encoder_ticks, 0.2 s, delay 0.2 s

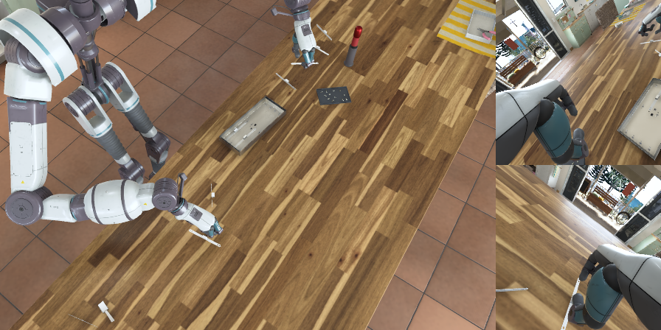R joints 40 45 -42 109 27 -65 39, 663 -218 61, 0 0 -100, 99 13 0, 17, tips 24 32 133, 26 84 135, 9 55 93. L joints 36 86 -26 105 95 -49 -17, 603 520 283, 0 0 -100, -87 50 0, 17, tips 24 -32 134, 25 -85 135, 8 -54 93. Torso joints 528. Base. Camera 1118 -587 1469, -30 42 -86, 82 58 0
2507,2562,1568,3284,2357,1307,2492,17,24,32,133,26,84,135,9,55,93,2453,3032,1750,3245,3133,1490,1852,17,24,-32,134,25,-85,135,8,-54,93,528,0,0,2048

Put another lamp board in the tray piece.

2505,2577,1565,3263,2365,1340,2485,18,24,31,133,26,85,135,9,54,93,2454,3032,1750,3245,3132,1489,1852,18,24,-32,133,25,-85,135,8,-54,93,527,0,0,2048
